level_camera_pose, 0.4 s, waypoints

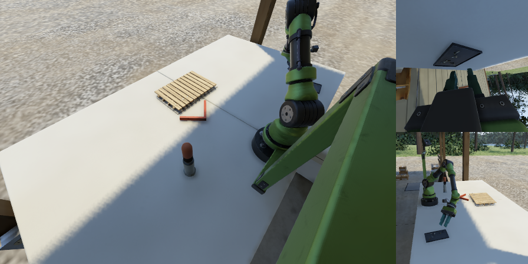R 623 469 769, 76 64 11, -15 1 99, 26. Camera 1297, 0 80 59, 100 0 0
R656617442576564511485501599026

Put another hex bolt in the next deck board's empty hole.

R680622438586549513485501599029
